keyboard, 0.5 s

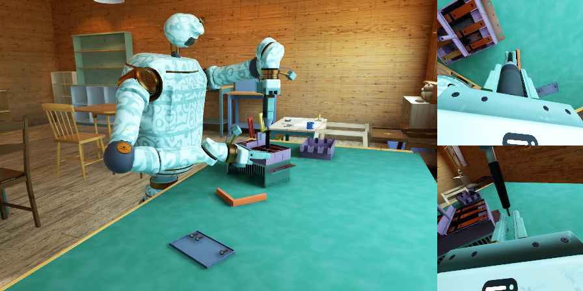R 159 298 1088, 93 16 34, 35 0 -94, 14. L 167 156 1092, -1 100 -1, 10 -1 -100, 37. Base. Camera 445, 0 23 97, 100 1 0

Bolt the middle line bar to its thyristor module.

R> a8 r1 s3 x1 L> x10
